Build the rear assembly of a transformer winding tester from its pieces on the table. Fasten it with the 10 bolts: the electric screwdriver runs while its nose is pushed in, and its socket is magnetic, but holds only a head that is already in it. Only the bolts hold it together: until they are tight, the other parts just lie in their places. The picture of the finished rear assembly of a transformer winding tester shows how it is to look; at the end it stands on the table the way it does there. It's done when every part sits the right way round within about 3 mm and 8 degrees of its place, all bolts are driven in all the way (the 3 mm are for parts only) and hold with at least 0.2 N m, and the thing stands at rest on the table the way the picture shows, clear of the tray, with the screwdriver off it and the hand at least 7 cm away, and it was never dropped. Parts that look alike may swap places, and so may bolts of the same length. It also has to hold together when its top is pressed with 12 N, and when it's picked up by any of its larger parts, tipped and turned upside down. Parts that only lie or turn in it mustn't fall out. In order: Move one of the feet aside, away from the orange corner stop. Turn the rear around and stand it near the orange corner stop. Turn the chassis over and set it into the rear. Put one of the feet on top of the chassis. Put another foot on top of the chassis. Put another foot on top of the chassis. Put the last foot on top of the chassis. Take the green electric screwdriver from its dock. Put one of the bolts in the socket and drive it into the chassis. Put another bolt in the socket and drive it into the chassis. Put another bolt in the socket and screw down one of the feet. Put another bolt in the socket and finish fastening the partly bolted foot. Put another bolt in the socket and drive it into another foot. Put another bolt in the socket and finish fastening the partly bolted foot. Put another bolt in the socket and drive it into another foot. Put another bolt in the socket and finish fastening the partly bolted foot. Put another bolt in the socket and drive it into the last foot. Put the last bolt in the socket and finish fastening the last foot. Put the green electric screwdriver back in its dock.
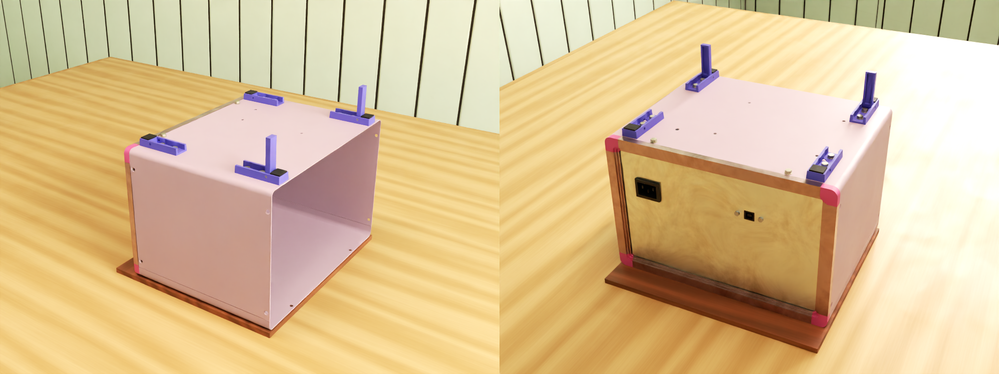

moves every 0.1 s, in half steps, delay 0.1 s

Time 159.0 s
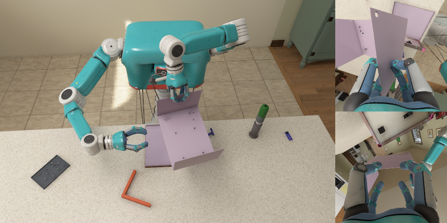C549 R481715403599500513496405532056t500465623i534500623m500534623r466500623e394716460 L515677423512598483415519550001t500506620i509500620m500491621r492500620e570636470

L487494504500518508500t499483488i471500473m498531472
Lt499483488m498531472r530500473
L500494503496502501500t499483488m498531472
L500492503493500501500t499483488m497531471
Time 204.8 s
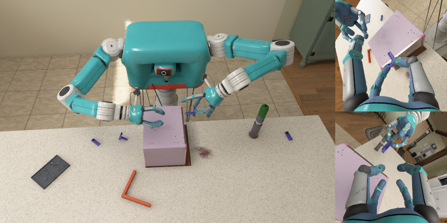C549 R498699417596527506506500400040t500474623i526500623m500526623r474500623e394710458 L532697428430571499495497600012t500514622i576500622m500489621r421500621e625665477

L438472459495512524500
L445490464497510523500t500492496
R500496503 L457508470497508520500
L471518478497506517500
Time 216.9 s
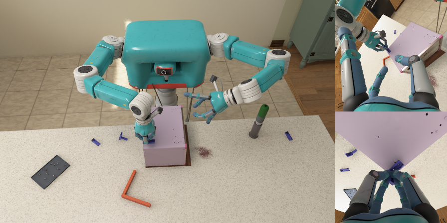C549 R482719405500600500504500400004t500492623i504500623m500510622r493500622e424673447 L532686416415553505507501600026t500520623i593500611m500481623r409500613e620671469

Ri478497484m502483490r520497487
Ri478497484m502483490r520497487
Ri478497484m502483490r520496487
Rt501516489i478497484m502483489r520496486
Ri478496484m502483489r520496486
Ri478496484m502483490r520496487
Rt501516490i478496484m502483490r519496487
Ri478496484m502483490r519496487
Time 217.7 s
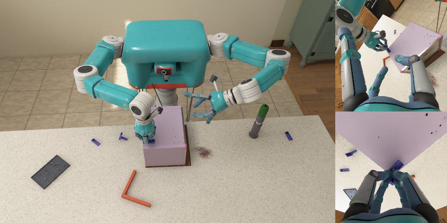C549 R482719405500600500504500400004t500492622i504500623m500510622r493500622e424673447 L532686416415553505507501600026t500520623i593500611m500481623r409500613e620671469

Ri478496484m502483490r519496487
Ri478496484m502483490r519496487
Ri478496484m502483490r519496487
Ri478496484m502483490r519496487
Ri478496484m502483490r519496487
Ri478496484m502483490r519496487
Ri478496484m502483490r519496487
Ri478496484m502483490r519496487
Ri478496484m502483490r519496487
Ri478496484m502483490r519496487
Ri478496484m502483490r519496487
Ri478496484m502483490r519496487
Ri478496484m502483490r519496487
Rt501516489i478496484m502483490r519496487
Ri478496484m502484490r519496487
Ri478496484m502484490r519496487
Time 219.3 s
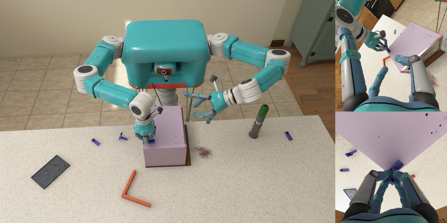C549 R482719405500600500504500400005t500492623i504500623m500510622r493500622e424673447 L532686416415553505507501600026t500520623i593500611m500481623r409500613e620671469

Ri478496484m502484490r519496487
Ri478496484m502484490r519496487
Ri478496484m502484490r519496487
R500500503t501516490i478496484m502484490r519496487
R500504503499504496500i478496484m502484490r519496487
R500506503500504494500t501516490i478496484m502484490r519496487
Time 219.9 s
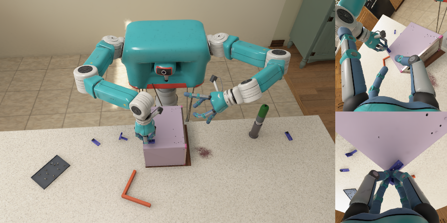C549 R483719405500600500504500400004t500492622i504500623m500510622r493500622e424673447 L532686416415553505507501600026t500520623i593500611m500481623r409500613e620671469

R499506501t501516490i478496484m502484490r519496487
R499504501499500499500t501516489i478496484m502484490r519495487
R499502501t501516489i478496484m502484490r519495487
Rt501516489i478496484m502484490r519495487
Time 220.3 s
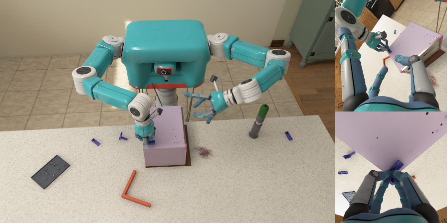C549 R482721405503600499502499400004t500492622i504500623m500510622r493500622e422674447 L532686416415553505507501600026t500520623i593500611m500481623r409500613e620671469

R500498503i478496483m502484490r519495487
R500498503i478496483m502484490r519495487
Rt501516490i478495484m502484490r519495487
Rt501516490i478495484m502484490r519495487
Rt501516490i478495484m502484490r519495487
Ri478495484m502484490r519495487
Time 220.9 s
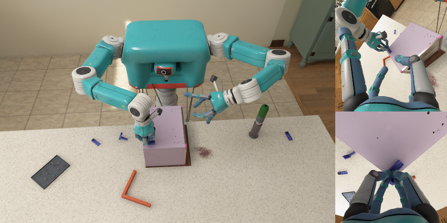C549 R482721405503600499502499400004t500492622i504500623m500510622r493500622e421674447 L532686416415553505507501600026t500520623i593500611m500481623r409500613e620671469

Rt501516489i478495484m502484490r519495487
R500498500t501516489i478495484m502484490r519495487
R500500500t501516489i478495484m502484490r519495487
Ri478495484m502484490r519495487
R501500501i478495484m502484490r519495487
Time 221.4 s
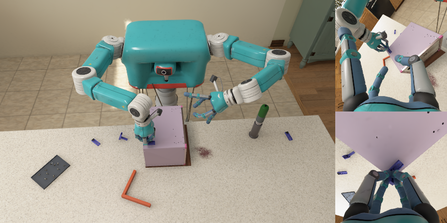C549 R482722405503600499502499400004t500492622i504500623m500510622r493500622e422674447 L532686416415553505507501600026t500520623i593500611m500481623r409500613e620671469

R503500503i478495484m502484490r519495487
R501500504i478495484m502484490r519495487
R500500506i478495484m502484490r519495487
R497500506i478495484m502484490r519495487
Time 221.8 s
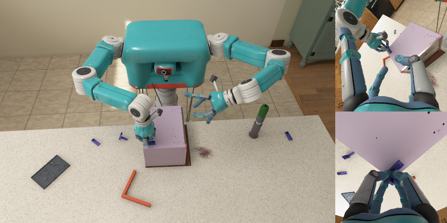C549 R483722405502600499502499400004t500492622i504500623m500510622r493500622e422675447 L532686416415553505507501600026t500520623i593500611m500481623r409500613e620671469

R497498503i478495484m502484490r519495487
R497500500i478495484m502485490r519495487
Rt501516490i478495484m502485491r519495487
R500498500t501516490i478495484m502485491r519495488
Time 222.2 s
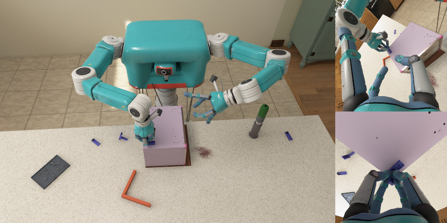C549 R482722405503600499502499400004t500492622i504500623m500510622r493500622e421675447 L532686416415553505507501600026t500520623i593500611m500481623r409500613e620671469

Ri478495484m502485491r519495487
Ri478495484m502485491r519495487
R500500503t501516489i478495484m502485491r519495487
Rt501516489i478495484m502485491r519495487
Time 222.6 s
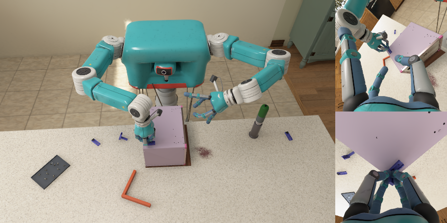C549 R482722405503600499502499400004t500492622i504500623m500510622r493500622e421675447 L532686416415553505507501600026t500520623i593500611m500481623r409500613e620671469

Rt501516489i478495484m502485491r519495487
Ri478495484m502485491r519495487
Ri478495484m502485491r519495487
Ri478495484m502485491r519495487e507566490
Ri478495484m502485491r519495487
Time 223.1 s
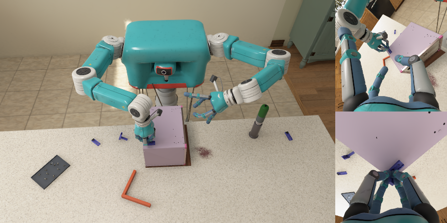C549 R482722405503600499502499400004t500492622i504500623m500510622r493500622e421675447 L532686416415553505507501600026t500520623i593500611m500481623r409500613e620671469

Ri478495484m502485491r519495487
Rt501516490i478495485m502485492r518494488
Rt501516490i478495485m502485492r519494488
Ri478495484m502485491r519494487
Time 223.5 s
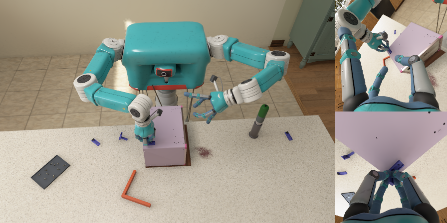C549 R482722405503600499502499400004t500492622i504500623m500510622r493500622e422683446 L532686416415553505507501600026t500520623i593500611m500481623r409500613e620672469

Ri478495484m502485491r519494488
Ri478495484m502485491r519494488
Ri478495484m502485491r519494487
Rt501516489i478495484m502485491r519494487
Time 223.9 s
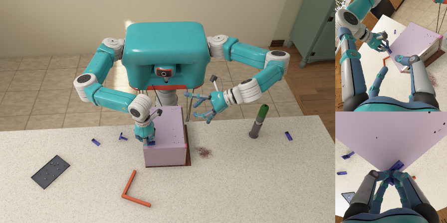C549 R482722405503600499502499400005t500492622i504500623m500510622r493500622e422683446 L532686416415553505507501600026t500520623i593500611m500481623r409500613e620672469

Rt501516489i478495484m502485491r519494487
Ri478494484m502485491r519494487
Rt501516490i478494484m502485491r519494488
Rt501516490i478494484m502485491r519494488
Rt501515490i480494485m502487492r517494489
Rt501513492i482494488m502490495r514494491
Rt500510494i486498491m502493496r511497494
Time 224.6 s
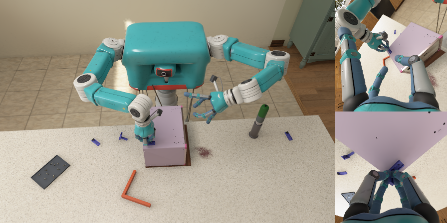C549 R482722405503600499502499400005t500492622i504500623m500510622r493500622e422683446 L532686416415553505507501600026t500520623i593500611m500481623r409500613e620672469

Rt500504498i495498497m501497499r504498498
Rt500499500i501500500m500501500r499500500
Rt500498500i502500500m500502500r498500500
Rt500498500
hold
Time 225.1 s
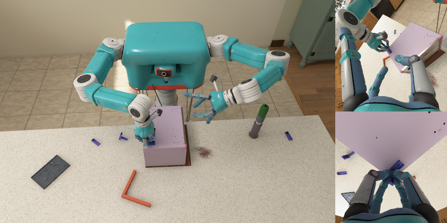C549 R482722405502600499502499400008t500490623i506500623m500512622r491500623e422683446 L532686416415553505507501600026t500520623i593500611m500481623r409500613e620672469

Rt500498500i502500500m500502500r498500500
Rt500496500i510500499m500505500r495500500
Rt500496500i511500499m500503500r495500500
Ri507500500m500501501
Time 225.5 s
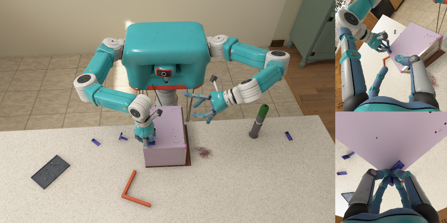C549 R482723405502600499502499400013t500488623i509500623m500514622r489500622e422683446 L532686416415553505507501600026t500520623i593500611m500481623r409500613e620672469

R500494503t500496500i505500501m500502501r495500501
R500486500t500489501i511500501m500511501r488500501
R500476500t500489500r488500500
R500470500r491500500
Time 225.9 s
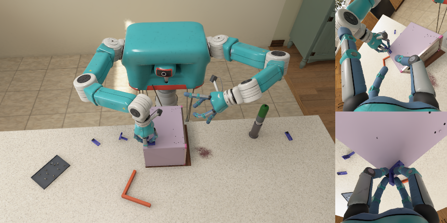C549 R482722405503600499502499400023t500482623i518500623m500518623r483500623e422683446 L532686416415553505507501600026t500520623i593500611m500481623r409500613e620672469

R500468503
R500472503i502500500
R499478504
hold
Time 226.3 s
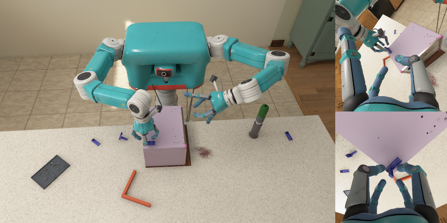C549 R482716405503600499502499400039t500474623i526500623m500526623r474500623e423680446 L532686416415553505507501600026t500520623i593500611m500481623r409500613e620672469

R500494503
hold
hold
hold
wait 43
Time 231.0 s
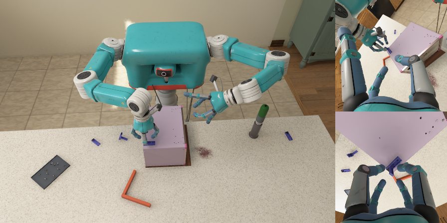C549 R482715405503600499502499400040t500474623i527500623m500526623r474500623e423679446 L532686416415553505507501600026t500520623i593500611m500481623r409500613e620672469

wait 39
Ri501500500r499500500
Rt500493503i510500502m500507502r490500502
Rt500478505i532500503m500522504r467500503
Rt500464502i553500495m500537502r447500496
Rt500464498i557500485m500539498r443500485
Ri542500482m500528496r458500482
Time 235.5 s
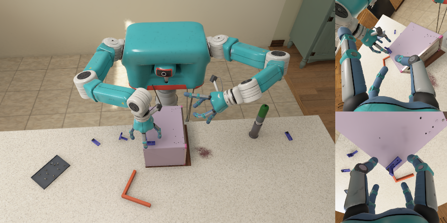C549 R482715405503600499502499400092t500447627i564500625m500552628r436500626e423679446 L532686416415553505507501600026t500520623i593500611m500481623r409500613e620672469

Rt500486496
Rt500493498i510500492
Rm500502499r497500497
Rt500499500
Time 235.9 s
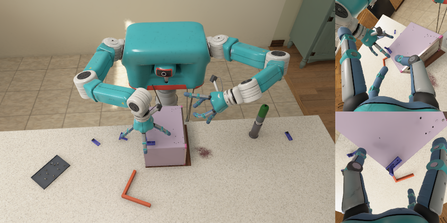C549 R482715405503600499502499400126t500427623i595500609m500572624r405500610e423679446 L532686416415553505507501600026t500520623i593500611m500481623r409500613e620672469

Rr499500499
hold
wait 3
R494496506500502497500t500506500m500494500
R476494521499506493500t500512500m500488500
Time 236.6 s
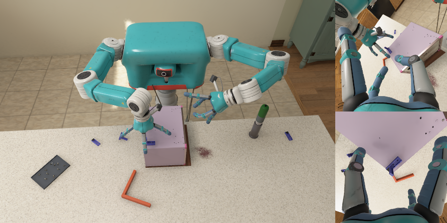C549 R482715405503600499502499400126t500427623i596500608m500573623r404500608e423679446 L532686416415553505507501600026t500520623i593500611m500481623r409500613e620672469

R457494539497512486500t500512500m500489500
R440500556497514483500t500510500m500490500
R431508564497512483500t500507500m500490500
R431518567499512484500t500505500m500489500
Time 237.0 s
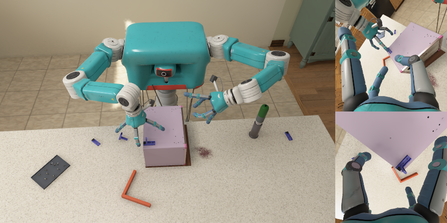C549 R474715412511599497495498400107t500440623i596500608m500560624r404500608e408682449 L532686416415553505507501600026t500520623i593500611m500481623r409500613e620672469

R432526565499512484500t500505500m500490500
R434534564500510486500t500506500m500490500e401520565
R433542563500510486500t500507500m500489500
R437554561500510486500t500508500m500490500
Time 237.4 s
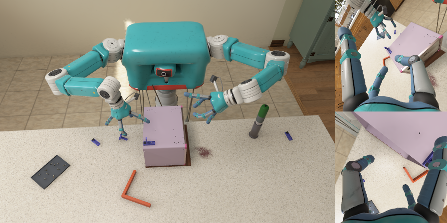C549 R461719424521598494487497401090t500446623i596500608m500550624r404500608e385687461 L532686416415553505507501600026t500520623i593500611m500481623r409500613e620672469

R445566556500510486500t500508500m500495500
R458572543500510486500t500507500m500496500
R471572531500508489500t500507500
R483564517502506490500t500502500i500500501m500494499
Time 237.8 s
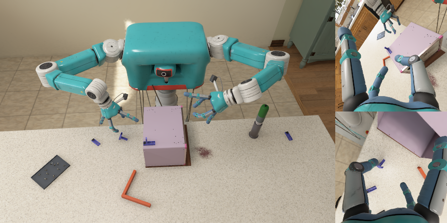C549 R448735437532594492478499403070t500456624i596500608m500540624r404500608e369692478 L532686416415553505507501600026t500520623i593500611m500481623r409500613e620672469

R491554508500504492500t500507499i499500502m500486497r503500503
R497542503t500502500i500500501m500501500r500500499
R500530503
Rr499500499
